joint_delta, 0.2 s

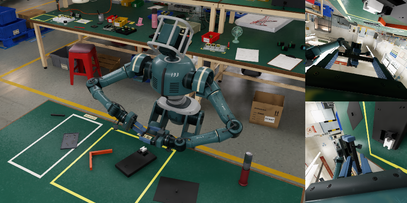R joints 64 47 -80 112 -62 34 37, 400 7 155, -1 91 -41, 0 -41 -91, 24. L joints 46 51 -72 105 -18 38 75, 400 26 150, 1 -100 0, 100 1 -1, 98. Torso joints 336. Base. Camera 1548 721 1202, -74 -42 -53, -49 87 -1

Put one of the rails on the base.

R500500500500500500500476 L500500500500500500500490 B500500500
